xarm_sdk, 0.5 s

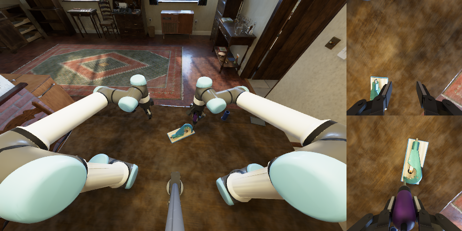R 413 -123 215, -2 -1 -100, 77 64 -2, 35. L 408 215 221, 1 0 -100, 83 56 1, 50. Camera -85 5 857, 61 4 -79, 6 -100 0
right.set_servo_cartesian([412.7, -122.9, 215.4, -179.1, -0.3, 130.0])
right.set_gripper_position(351)
left.set_servo_cartesian([407.5, 215.5, 221.3, 179.5, 0.4, 124.4])
left.set_gripper_position(498)

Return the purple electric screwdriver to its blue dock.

right.set_servo_cartesian([430.3, -156.6, 256.3, -179.4, -0.1, 130.0])
right.set_gripper_position(12)
left.set_servo_cartesian([407.5, 215.6, 221.3, 179.7, 0.7, 124.4])
